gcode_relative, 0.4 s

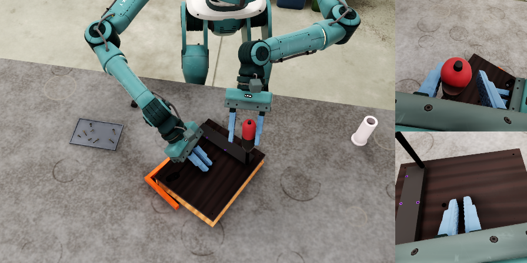R 626 -161 826, 42 58 -69, 81 -58 1, 11. L 646 -70 984, 75 -17 -64, -31 -94 -11, 53. Base. Camera 1154 -239 1830, -54 6 -84, 10 100 0

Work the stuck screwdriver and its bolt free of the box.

T2 G91 G1 X3.6 Y1.5 Z-1.9 A-0.2 B0.2 C-0.2 S52.4
